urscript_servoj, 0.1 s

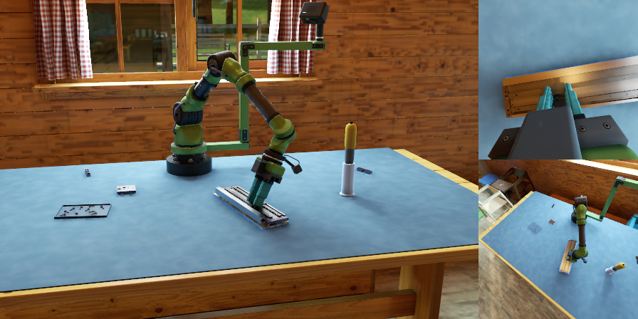R joints -20 46 12 85 -60 73 105, 461 143 37, 13 -42 -90, -96 -30 0, 26. Camera 1844 -194 570, -94 20 -28, 20 98 0
servoj([-0.3496, 0.8031, 0.2170, 1.4902, -1.0455, 1.2805, 1.8262])
rq_move(185)

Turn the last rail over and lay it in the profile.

servoj([-0.3515, 0.7988, 0.2180, 1.4981, -1.0433, 1.2764, 1.8348])
rq_move(255)
